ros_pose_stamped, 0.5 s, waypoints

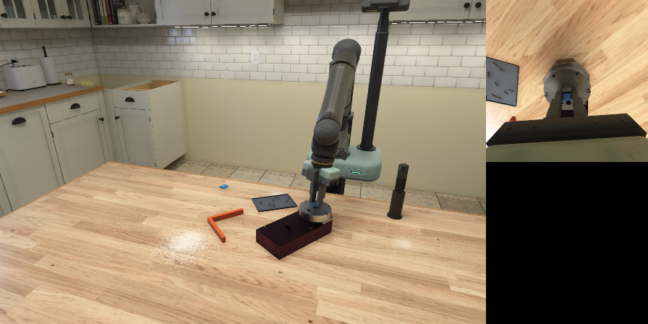R 599 1 99, 9 -6 -99, 57 82 1, 19. Base. Camera 1518 95 608, -87 -32 -38, -34 94 -2
pose: {position: {x: 0.5988, y: 0.0007, z: 0.0989}, orientation: {x: 0.298, y: 0.953, z: -0.014, w: 0.053}}
gripper: {position: 0.0187}
base: {forward: 0.0000, left: 0.0000, turn_left: 0.000}

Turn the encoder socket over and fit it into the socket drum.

pose: {position: {x: 0.5976, y: 0.0020, z: 0.0952}, orientation: {x: 0.298, y: 0.953, z: -0.014, w: 0.053}}
gripper: {position: 0.0004}
base: {forward: 0.0000, left: 0.0006, turn_left: 0.000}
